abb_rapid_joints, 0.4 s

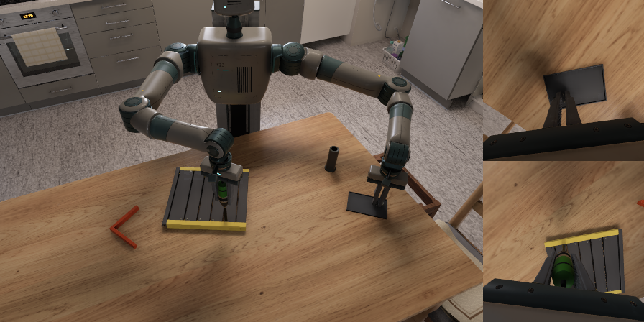R joints 94 13 -87 78 -87 95 -95, 666 -12 159, -1 0 -100, -34 -94 0, 37. L joints 67 72 -71 90 -97 87 0, 558 567 21, 0 0 -100, -31 -95 0, 9. Torso joints 602. Base. Camera 1431 92 1114, -70 -4 -71, -4 100 -2
T_ROB_R: MoveAbsJ [94.0,13.2,-86.6,78.1,-86.8,94.8,-94.8], vmax, fine, tool0;
T_ROB_R: g_MoveTo 36.6;
T_ROB_L: MoveAbsJ [67.4,71.6,-71.5,90.4,-97.2,86.7,-0.2], vmax, fine, tool0;
T_ROB_L: g_MoveTo 9.4;
Set_torso [602.3];
Set_base [0.0,0.0,0.0];

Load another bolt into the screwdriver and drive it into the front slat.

T_ROB_R: MoveAbsJ [93.6,13.2,-86.8,78.2,-87.1,94.4,-94.8], vmax, fine, tool0;
T_ROB_R: g_MoveTo 26.7;
T_ROB_L: MoveAbsJ [66.7,71.5,-71.7,90.0,-97.5,85.9,-0.4], vmax, fine, tool0;
T_ROB_L: g_MoveTo 9.7;
